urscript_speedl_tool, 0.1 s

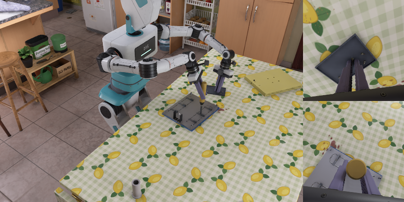R 291 989 1340, 39 91 -15, -37 0 -93, 31. L 436 1135 1597, -19 97 -17, 67 0 -75, 8. Base. Camera 1153, -1 61 79, 100 2 0

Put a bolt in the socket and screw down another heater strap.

speedl(in_tool([-0.008, 0.000, 0.018, 0.00, 0.00, 0.00]), a=5) # right
rq_move(254) # right
speedl(in_tool([0.000, 0.000, 0.000, 0.00, 0.00, 0.00]), a=5) # left
rq_move(237) # left
set_base([0.000, 0.000, 0.00])
